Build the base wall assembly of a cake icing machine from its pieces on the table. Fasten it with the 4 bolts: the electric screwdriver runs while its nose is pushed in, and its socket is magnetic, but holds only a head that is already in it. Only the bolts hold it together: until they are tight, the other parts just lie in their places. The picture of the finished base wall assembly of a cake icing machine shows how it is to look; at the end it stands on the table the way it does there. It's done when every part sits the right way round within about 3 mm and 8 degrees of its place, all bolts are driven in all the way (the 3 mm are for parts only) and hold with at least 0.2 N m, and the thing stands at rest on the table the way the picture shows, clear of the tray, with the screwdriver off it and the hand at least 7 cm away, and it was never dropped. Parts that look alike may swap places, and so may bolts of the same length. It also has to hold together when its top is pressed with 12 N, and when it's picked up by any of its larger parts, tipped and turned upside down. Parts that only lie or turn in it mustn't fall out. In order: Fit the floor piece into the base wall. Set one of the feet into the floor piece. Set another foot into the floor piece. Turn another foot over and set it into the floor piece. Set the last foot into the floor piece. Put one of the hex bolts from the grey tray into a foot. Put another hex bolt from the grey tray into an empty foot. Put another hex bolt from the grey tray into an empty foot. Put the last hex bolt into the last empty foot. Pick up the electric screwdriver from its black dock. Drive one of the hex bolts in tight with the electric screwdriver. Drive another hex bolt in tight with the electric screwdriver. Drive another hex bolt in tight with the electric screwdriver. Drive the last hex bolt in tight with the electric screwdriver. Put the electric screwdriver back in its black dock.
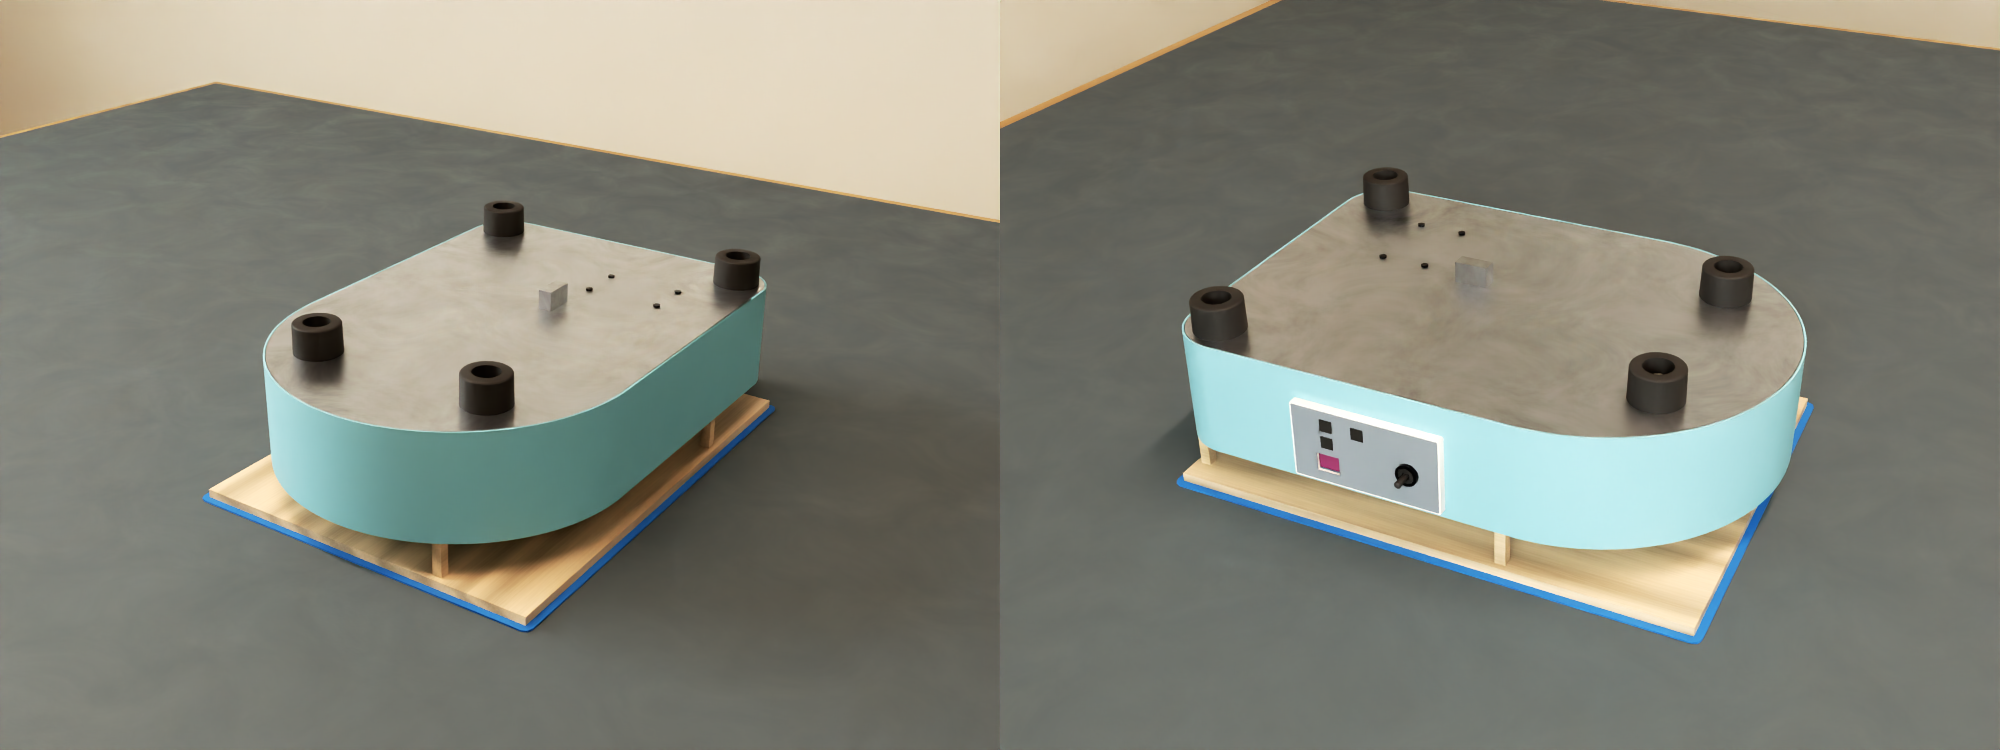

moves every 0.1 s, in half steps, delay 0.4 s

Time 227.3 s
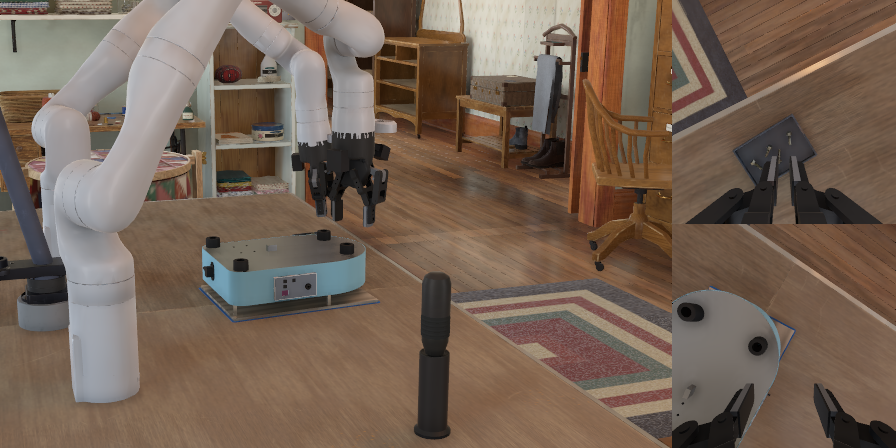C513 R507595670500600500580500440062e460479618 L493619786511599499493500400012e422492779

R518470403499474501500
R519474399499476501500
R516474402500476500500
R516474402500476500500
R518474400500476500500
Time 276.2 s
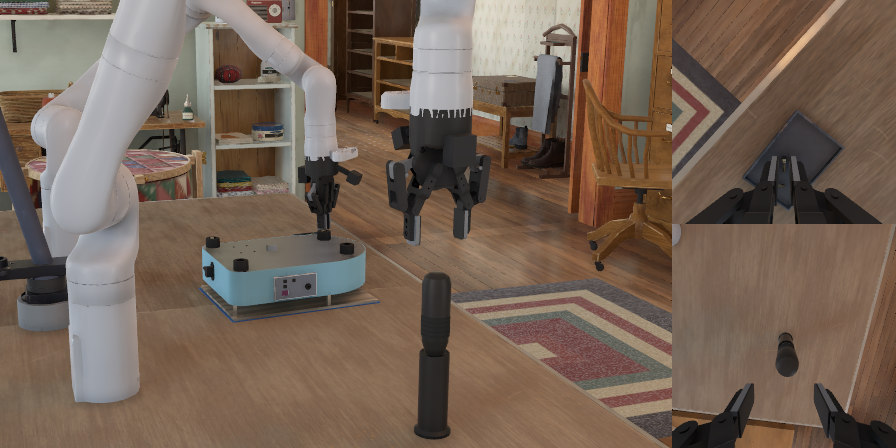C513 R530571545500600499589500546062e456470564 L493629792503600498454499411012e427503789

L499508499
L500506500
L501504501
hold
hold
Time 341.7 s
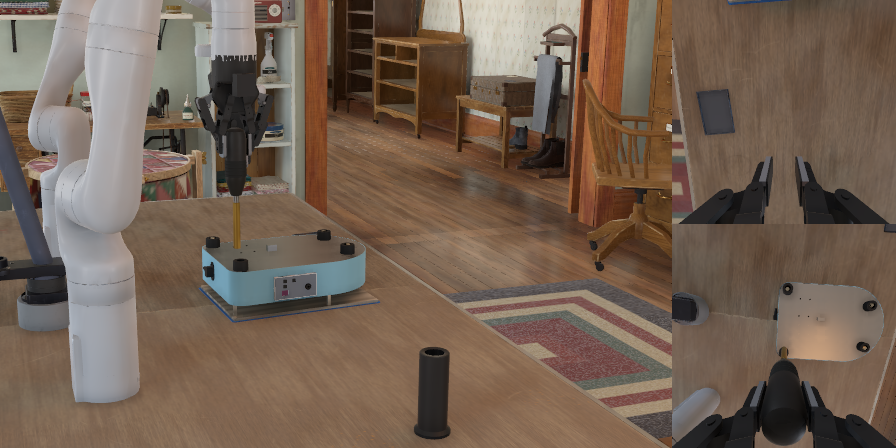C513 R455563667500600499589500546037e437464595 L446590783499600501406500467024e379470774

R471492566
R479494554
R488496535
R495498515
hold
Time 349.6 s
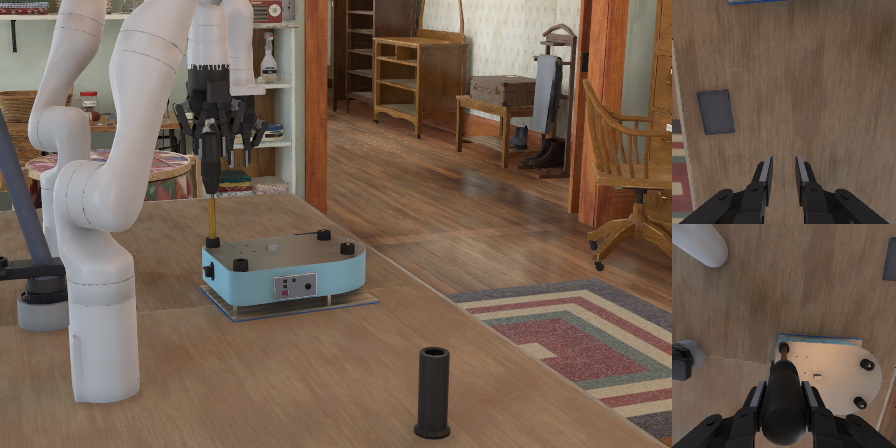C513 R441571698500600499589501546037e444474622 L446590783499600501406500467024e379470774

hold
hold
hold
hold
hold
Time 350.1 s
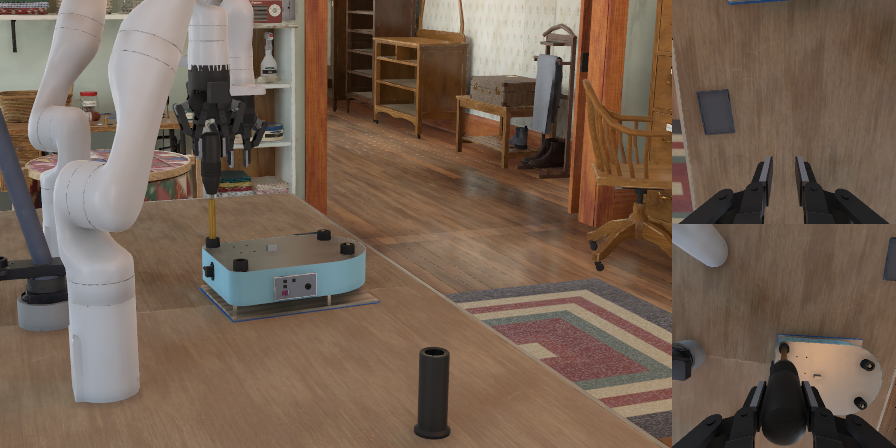C513 R441571698500600499589501546037e443474622 L446590783499600501406500467024e379470774

R501518499
R501520499
hold
R500520500
R500522500
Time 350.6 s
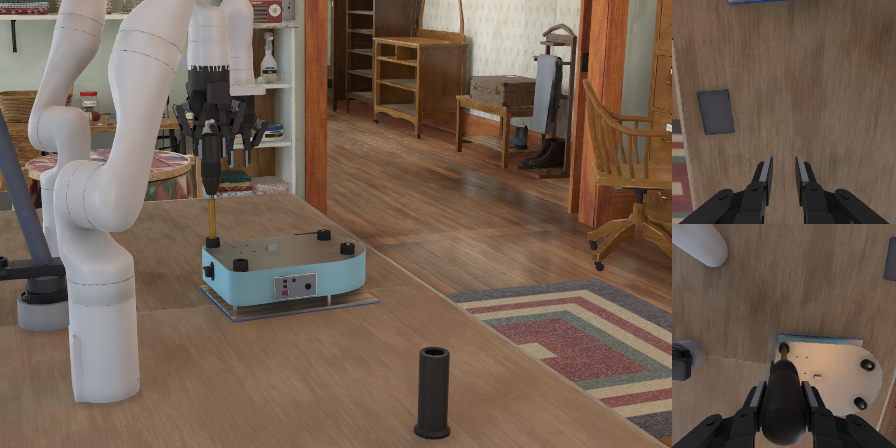C513 R441571698500600499589501546037e443474622 L446590783499600501406500467024e379470774

hold
hold
hold
hold
hold
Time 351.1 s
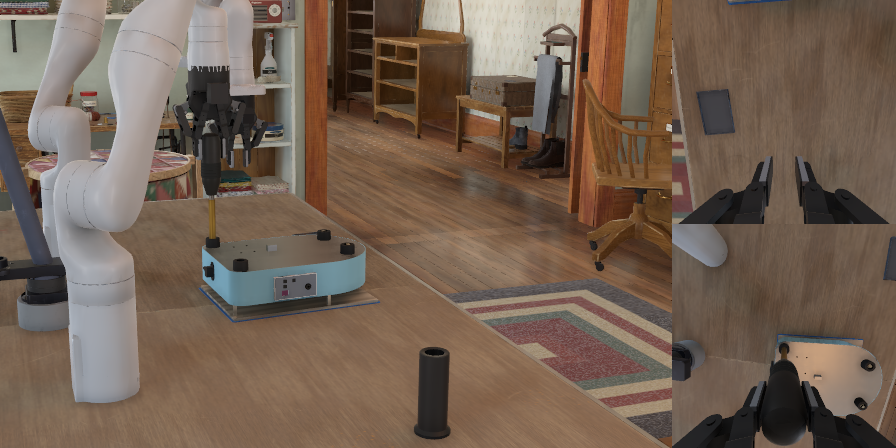C513 R441571698500600499589501546037e443474622 L446590783499600501406500467024e379470774

R501522499
hold
hold
hold
hold
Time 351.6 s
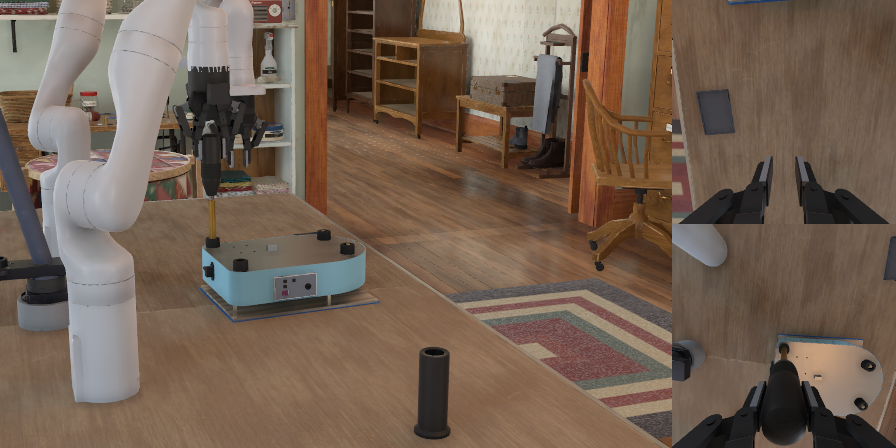C513 R441572698500600499589501546037e443474622 L446590783499600501406500467024e379470774

hold
hold
hold
hold
hold
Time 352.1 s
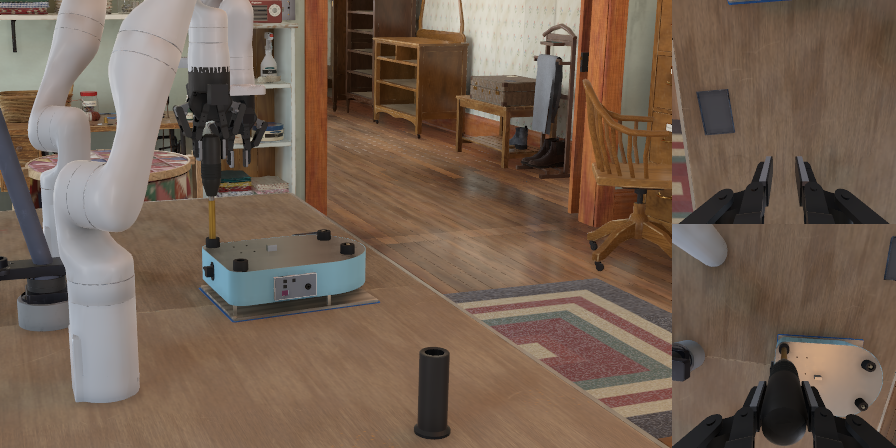C513 R441572698500600499589501546037e443474622 L446590783499600501406500467024e379470774

R500522500
hold
R500520500
hold
hold
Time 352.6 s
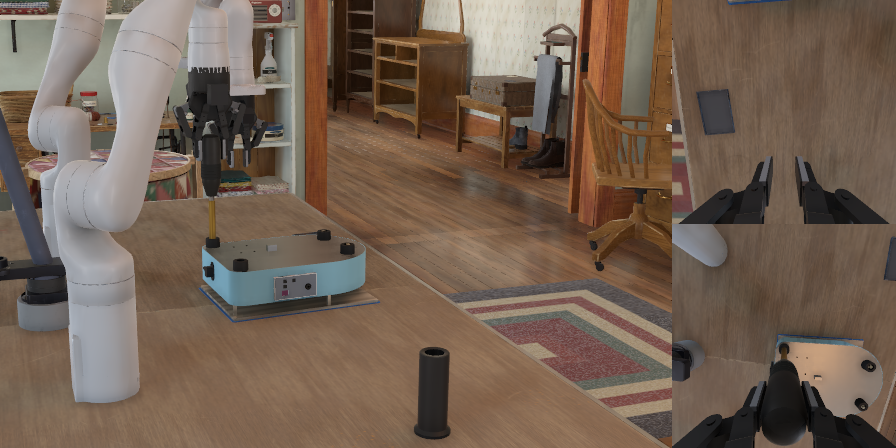C513 R441572698500600499589501546037e443474622 L446590783499600501406500467024e379470774

hold
hold
hold
hold
hold
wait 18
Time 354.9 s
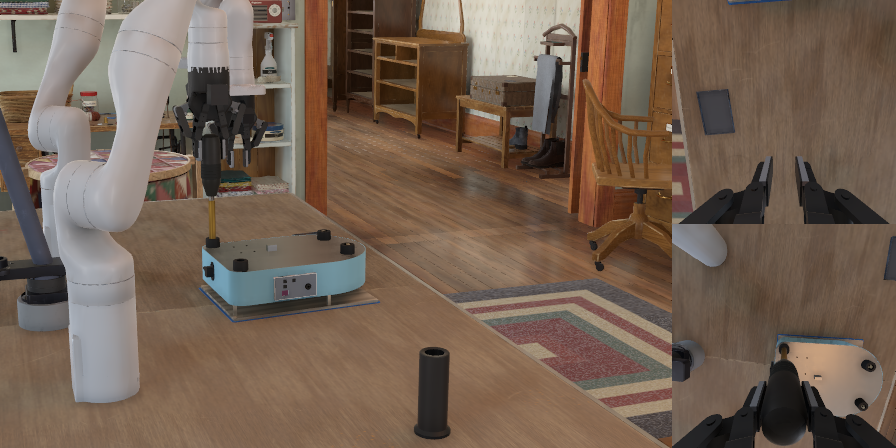C513 R441572698500600499589501546037e443474622 L446590783499600501406500467024e379470774

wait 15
R501512499
R501498499
R501480499
R500464500
R511456501
R529464506
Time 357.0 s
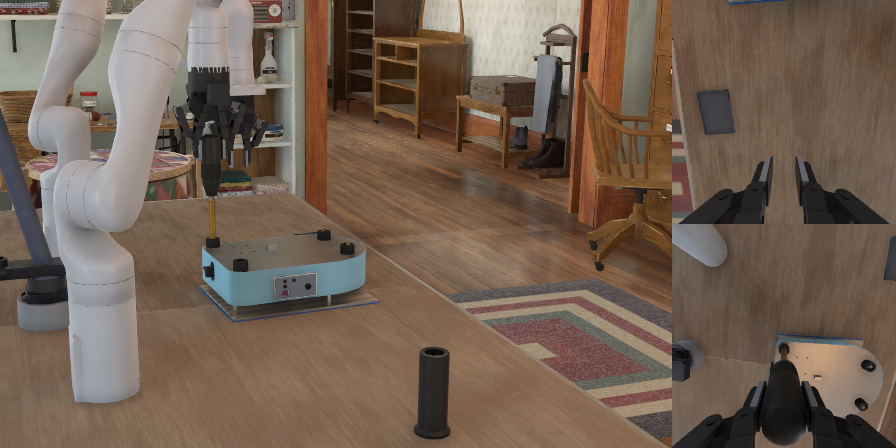C513 R441571698500600499589501546037e443474622 L446590783499600501406500467024e379470774

R555484510
R573492515
R581494516
R584496516
R585494517
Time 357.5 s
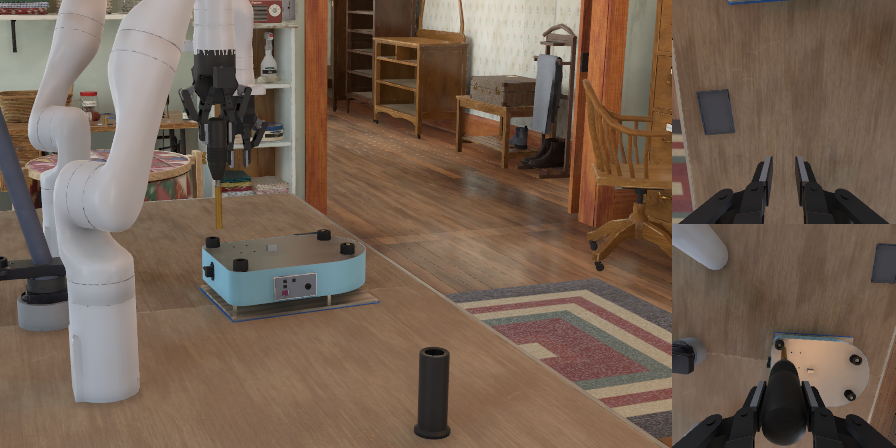C513 R448564699500600500589500546037e444474621 L446590783499600501406500467024e379470774

R585496517
R585498517
R584496519
R583496517
R581496516
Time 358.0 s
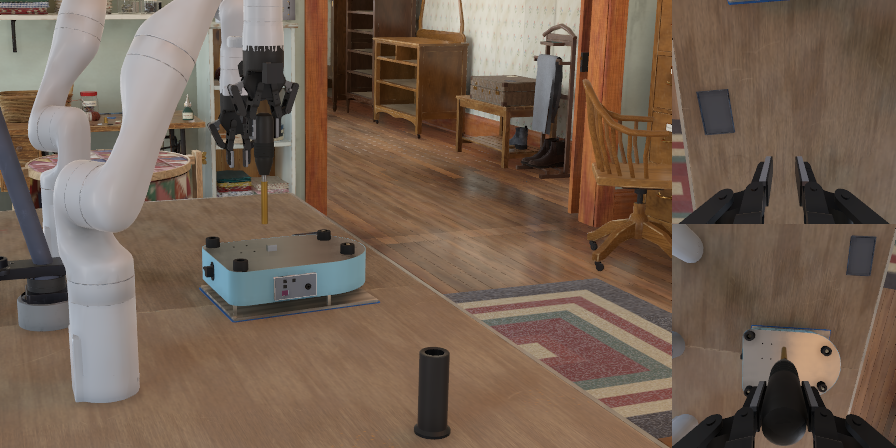C513 R470562703500600499589501546037e454480627 L446590783499600501406500467024e379470774

R570496512
R552496510
R526496508
hold
R500498500
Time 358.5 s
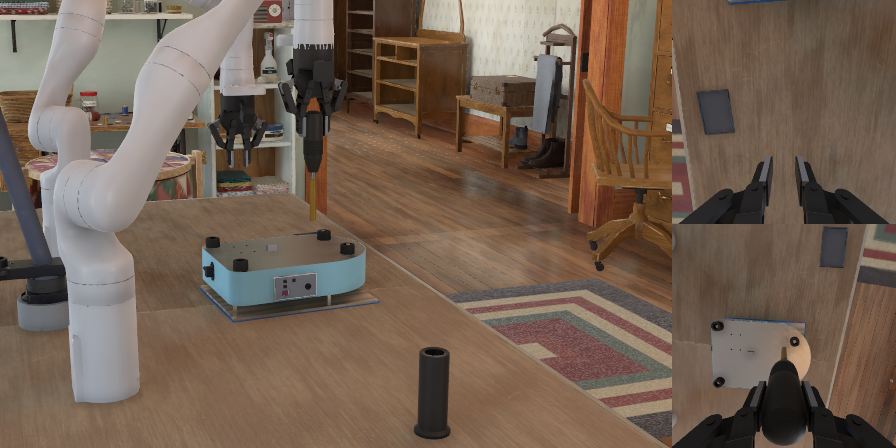C513 R492562707499600499589501546037e464491635 L446590783499600501406500467024e379470774

hold
hold
R500498500
hold
hold
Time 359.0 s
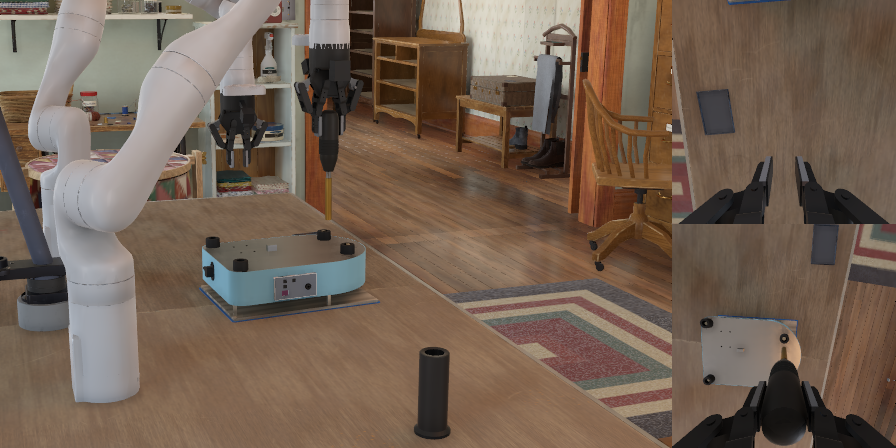C513 R496562708500600500589500546037e466493637 L446590783499600501406500467024e379470774

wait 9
R499500501
R495504510
R491510517
R488514519
R491512517
R495510512
R497510506
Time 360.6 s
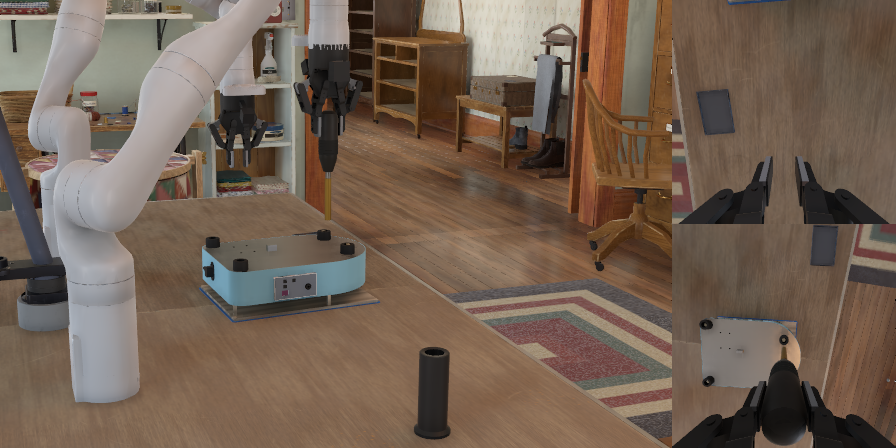C513 R494563710500600499589501546037e465494638 L446590783499600501406500467024e379470774

R500508500
R501506499
hold
hold
hold
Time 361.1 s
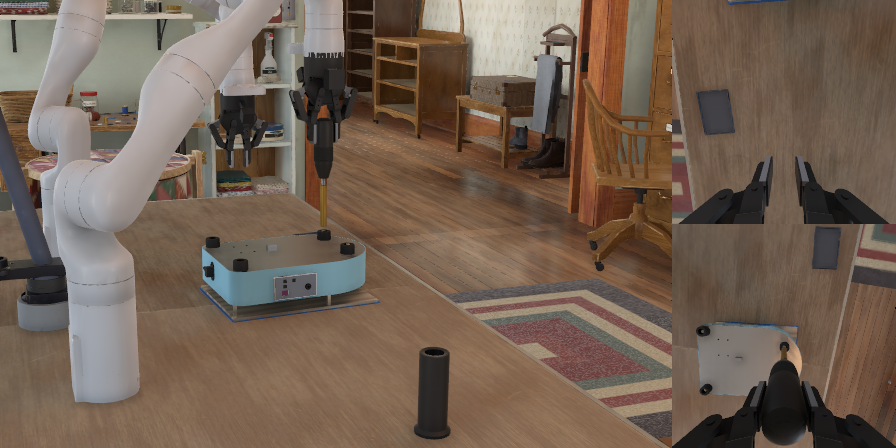C513 R493567713500600499589500546037e465496640 L446590783499600501406500467024e379470774

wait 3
R499500501
R499502501
R499504501
R500504500
R500502500
R500502500
R501500499
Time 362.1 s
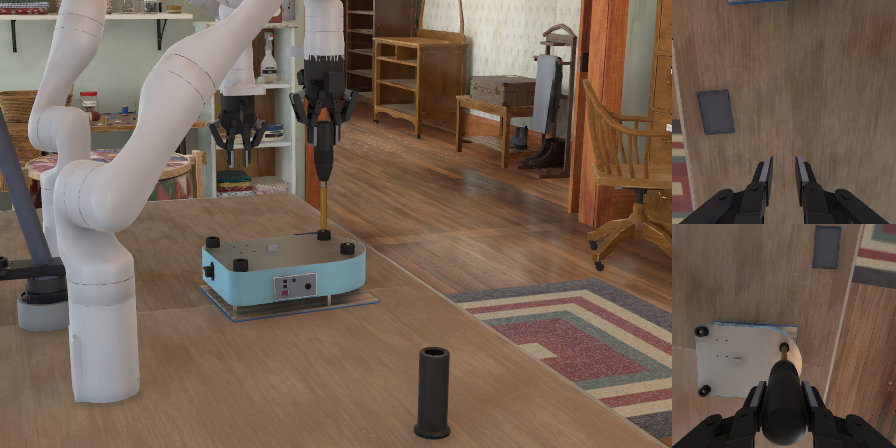C513 R493568713500600500589500546037e465496640 L446590783499600501406500467024e379470774

hold
R503500497
R504498499
hold
hold
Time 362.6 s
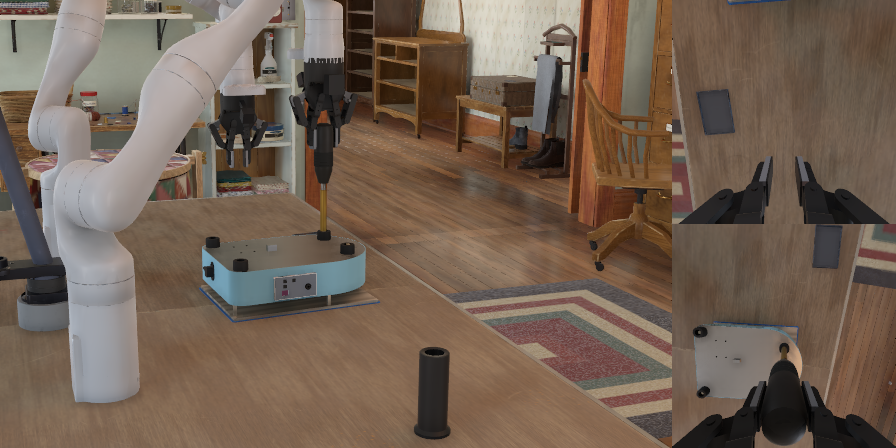C513 R493568713500600500589500546037e465496640 L446590783499600501406500467024e379470774

hold
hold
hold
R499498501
hold
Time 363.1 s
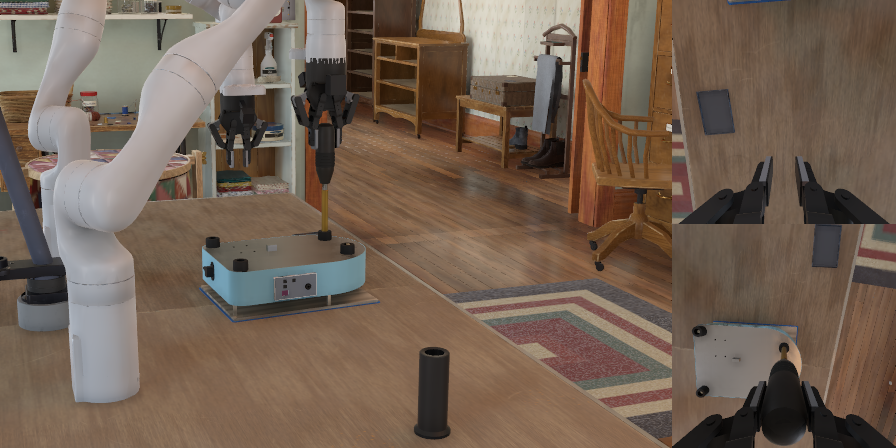C513 R494569712500600499589500546037e466496640 L446590783499600501406500467024e379470774

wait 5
R499500499
R499506499
R500510500
R500514500
R500518500
R500518500
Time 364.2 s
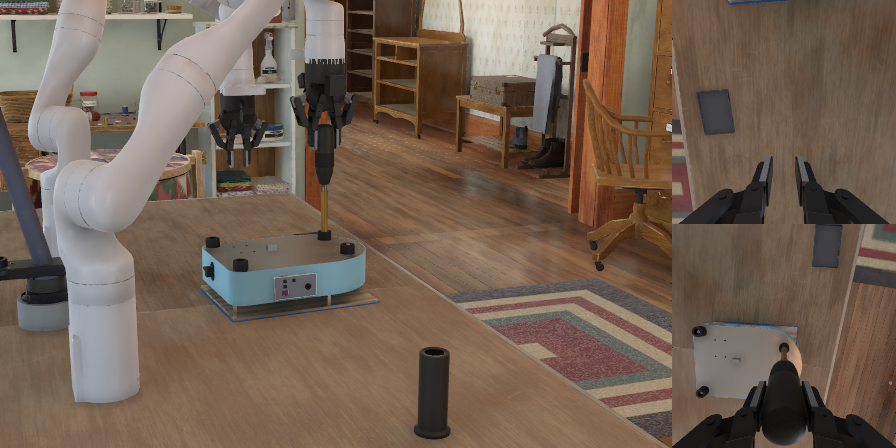C513 R494569712500600500589500546037e465495639 L446590783499600501406500467024e379470774

R501520499
R501522499
R500522497
R500524497
R501526499
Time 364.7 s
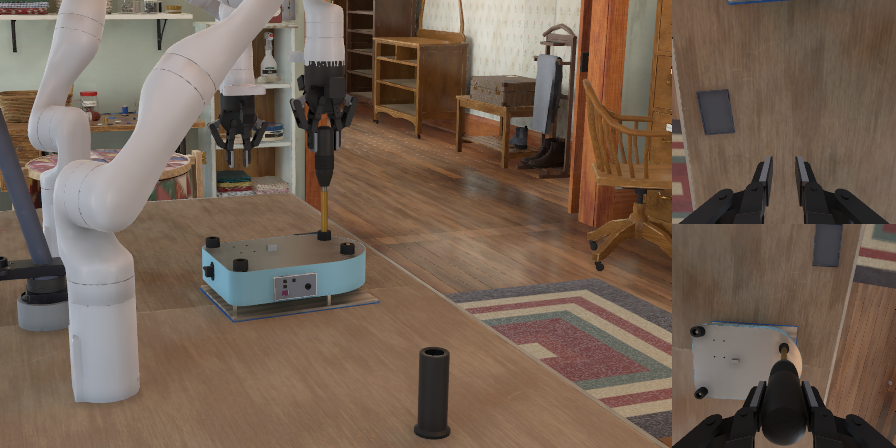C513 R493570712500600500589500546037e466495639 L446590783499600501406500467024e379470774

hold
R500528500
hold
hold
R501528499
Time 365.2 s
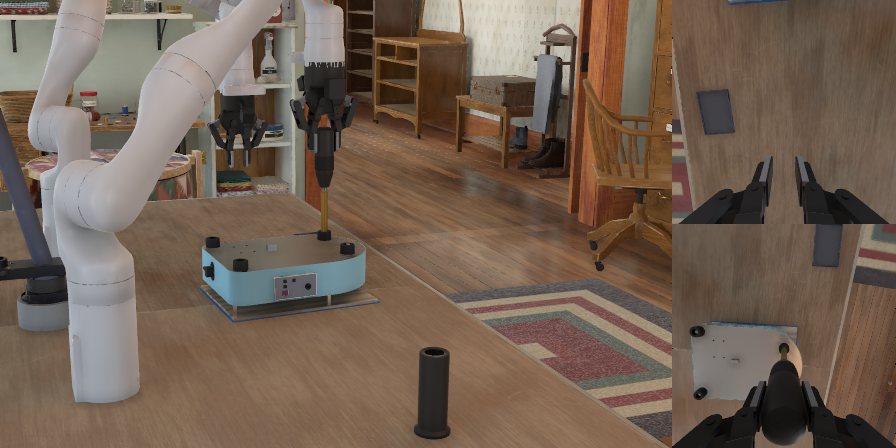C513 R494570712500600500589500546037e466495639 L446590783499600501406500467024e379470774

hold
R501528499
hold
hold
hold
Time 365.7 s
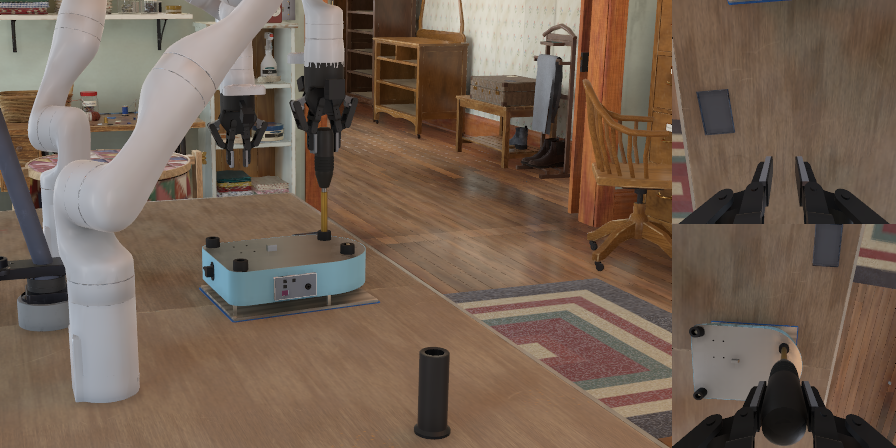C513 R493570712500600500589500546037e466495639 L446590783499600501406500467024e379470774

hold
hold
Re493500504
hold
hold
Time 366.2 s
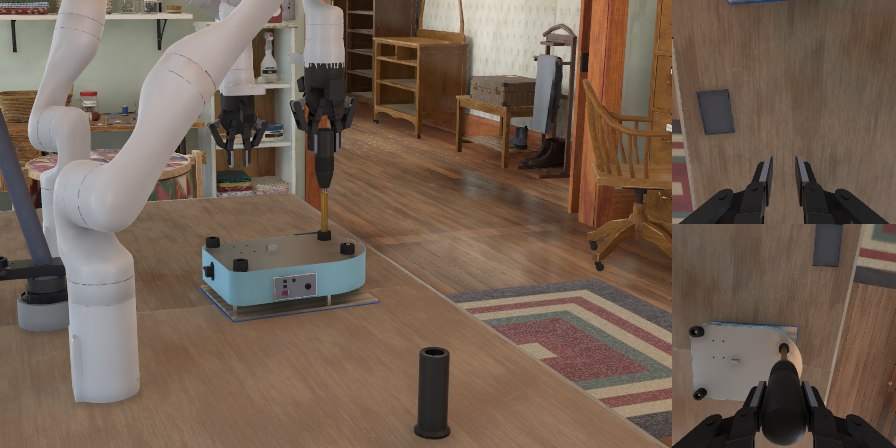C513 R493571712500600500589500546037e466495639 L446590783499600501406500467024e379470774

hold
hold
hold
hold
hold
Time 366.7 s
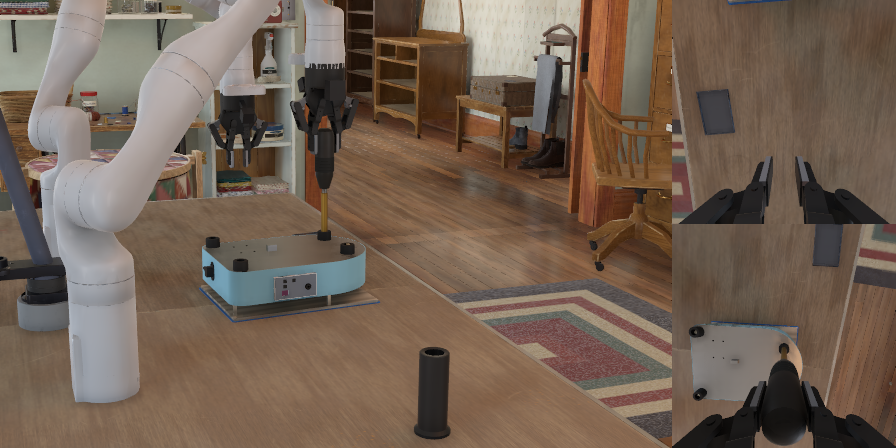C513 R494571712500600500589500546037e464494639 L446590783499600501406500467024e379470774

R500526500
hold
hold
R501526499
hold
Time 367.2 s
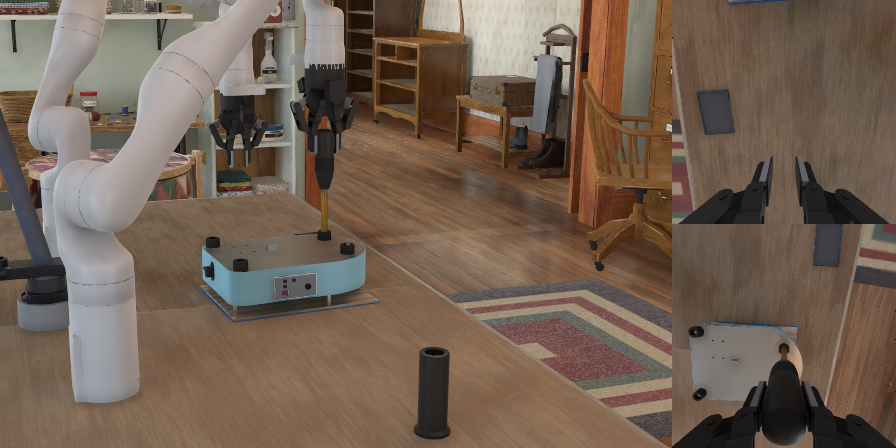C513 R494571712500600500589500546037e464494639 L446590783499600501406500467024e379470774

R501526499
R500526500
hold
R500526500
hold
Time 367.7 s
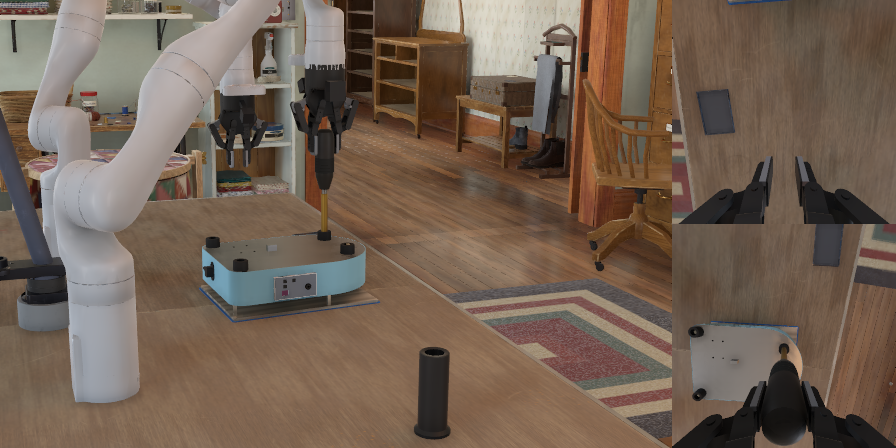C513 R494571712500600500589500546037e465495639 L446590783499600501406500467024e379470774

hold
hold
R500526500
hold
hold
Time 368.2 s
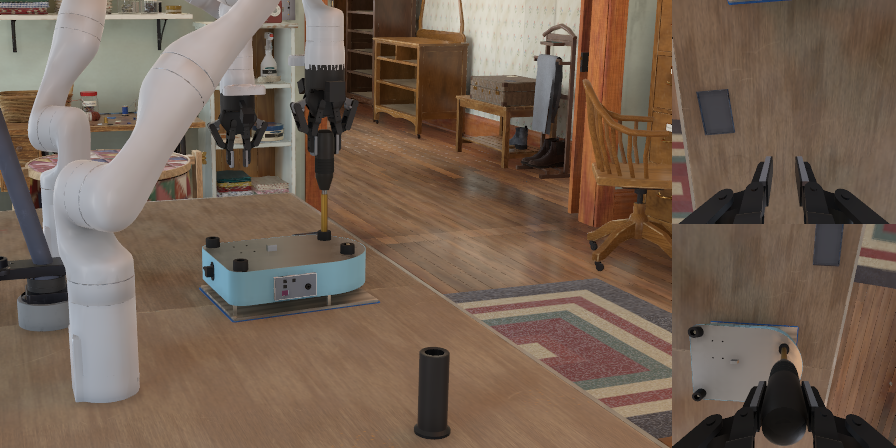C513 R494572712500600500589500546037e464495639 L446590783499600501406500467024e379470774

R500526497
hold
R500526497
R500528500
hold
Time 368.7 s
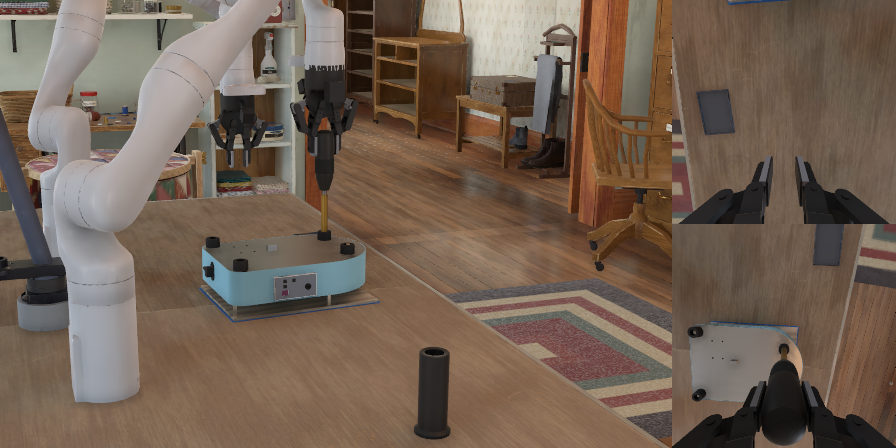C513 R494572712500600500589500546037e464495639 L446590783499600501406500467024e379470774

hold
hold
hold
hold
hold
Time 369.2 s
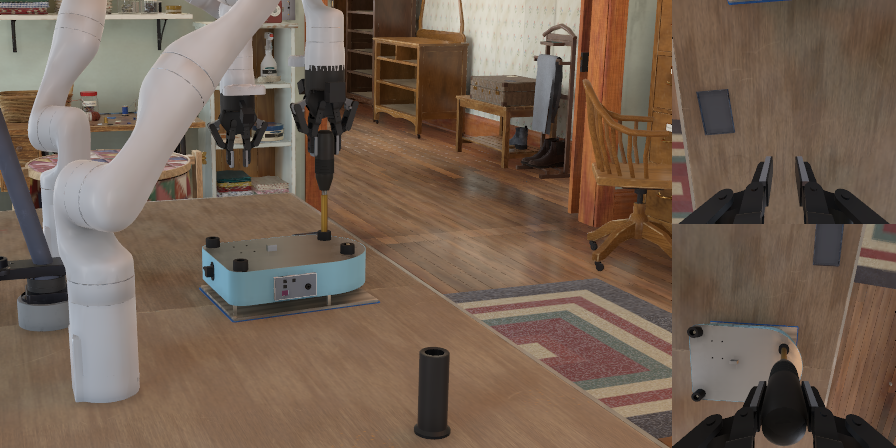C513 R494572712500600500589500546037e464495639 L446590783499600501406500467024e379470774

Re497500503
hold
hold
hold
hold
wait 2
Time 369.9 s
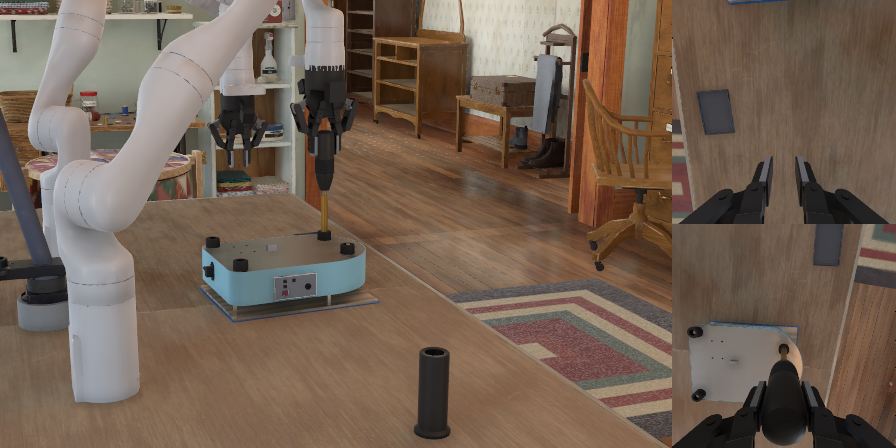C513 R494572712500600500589500546037e464494639 L446590783499600501406500467024e379470774

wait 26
R500520497
R500508497
R500490497
R501472499
R503464492
R507450483
R516466464
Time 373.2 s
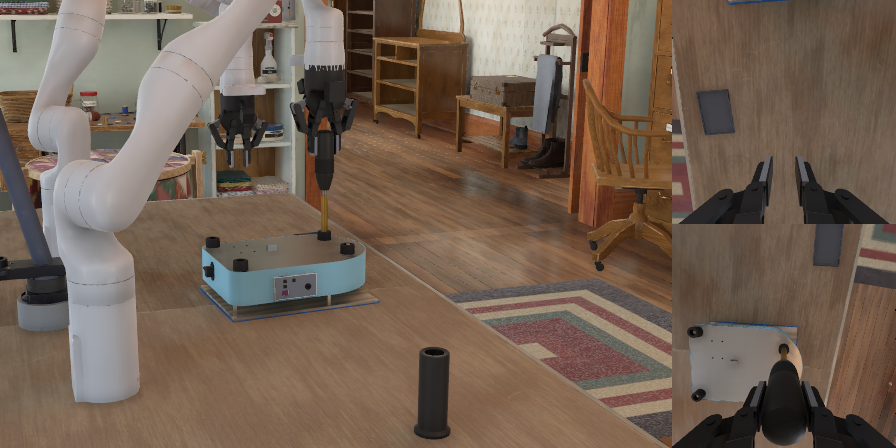C513 R494571712500600500589500546037e464494639 L446590783499600501406500467024e379470774

R527484443
R536490430
R534494427
R532494428
R531496429
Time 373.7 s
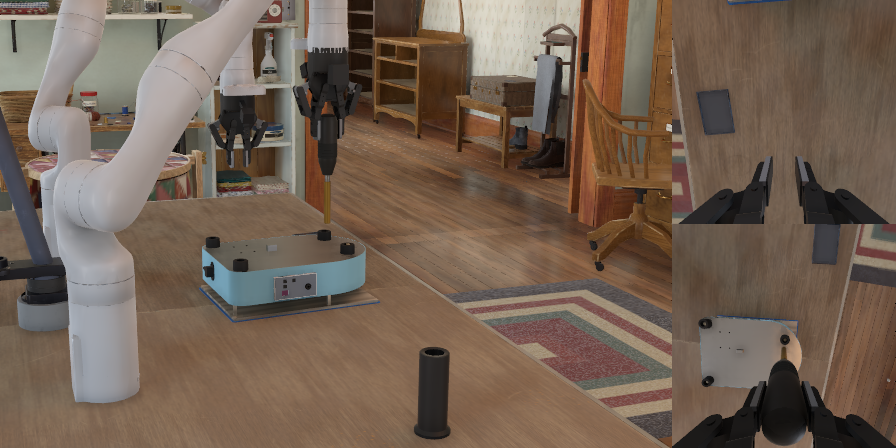C513 R497563705500600499589500546037e464490634 L446590783499600501406500467024e379470774

R526496442
R519498459
R508498476
R503498489500500500500
hold
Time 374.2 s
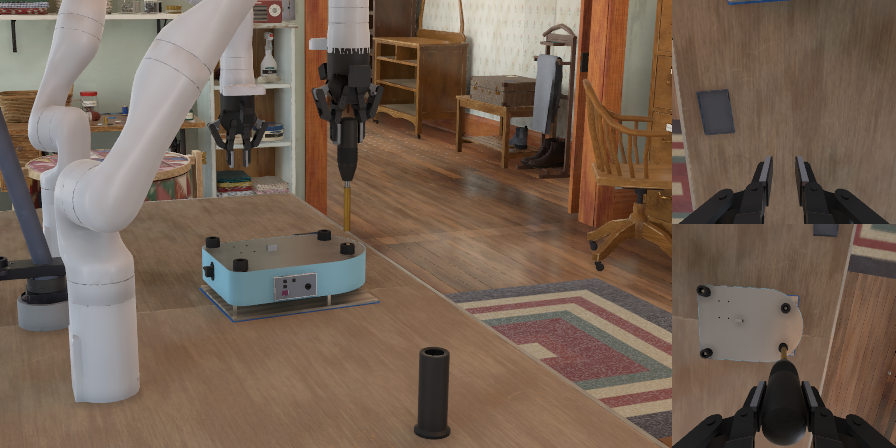C513 R506563686500600500589500546037e465482619 L446590783499600501406500467024e379470774

hold
hold
hold
hold
hold
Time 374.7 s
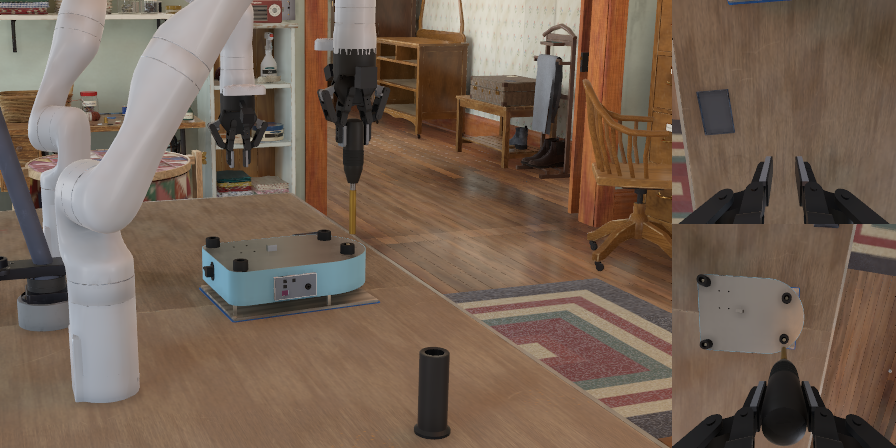C513 R507562683500600500589500546037e465481616 L446590783499600501406500467024e379470774

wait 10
R497502508
R490510519
R488514522
R491514517
R495512507
R499514501
R500508500
hold
